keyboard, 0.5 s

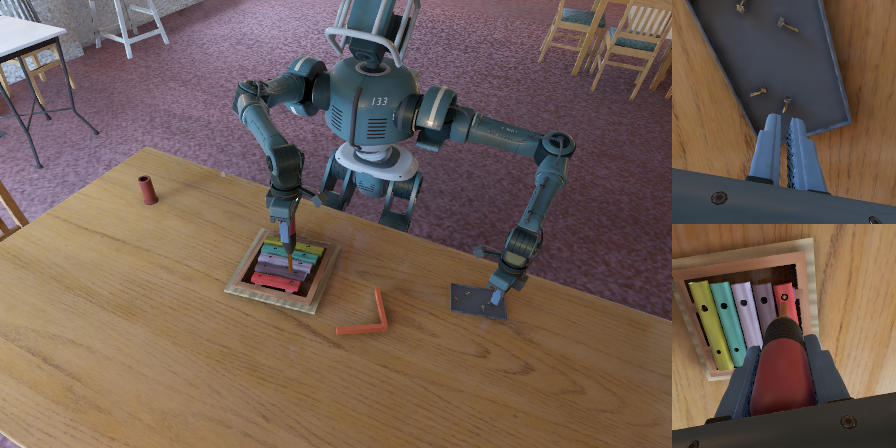R -96 726 767, -1 100 1, -18 1 -98, 35. L 458 915 725, 0 100 0, 70 0 71, 8. Base. Camera 1718, 2 67 74, 100 -3 0

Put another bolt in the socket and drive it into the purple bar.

R> x35 L> a1 f20
